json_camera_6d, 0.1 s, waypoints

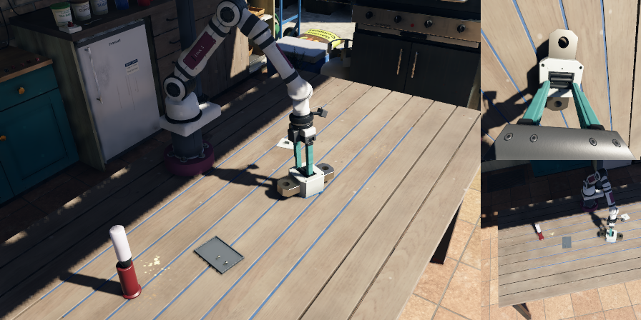R 192 22 1360, 11 88 46, 49 35 -80, 44. Camera 860, -4 -83 -56
{"arm": {"position": [0.192, 0.022, 1.360], "rotation": [0.864, -0.311, 0.395, 0.491, 0.351, -0.797], "gripper": 0.044}}

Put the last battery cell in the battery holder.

{"arm": {"position": [0.193, 0.022, 1.362], "rotation": [0.864, -0.311, 0.395, 0.493, 0.371, -0.787], "gripper": 0.039}}
